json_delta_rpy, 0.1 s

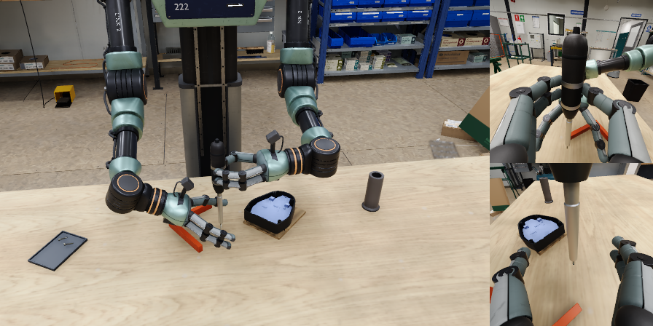R 498 -5 84, 1 91 -41, 100 -1 0, 125, tips 0 -73 146, 12 69 147, -12 69 148. L 503 -12 225, 9 -100 -2, -100 -9 3, 24, tips 0 22 145, 12 -19 146, -12 -20 146. Base. Camera 1280 -55 720, -85 11 -52, 12 99 0

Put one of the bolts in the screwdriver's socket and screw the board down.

{"right": {"position": {"x": 0.5, "y": -1.2, "z": -0.7}, "grip": 1.00}, "left": {"position": {"x": 0.8, "y": -1.5, "z": -0.5}, "grip": 0.07}, "base": {"forward": -6.1, "left": 7.1, "turn_left": 0.1}}
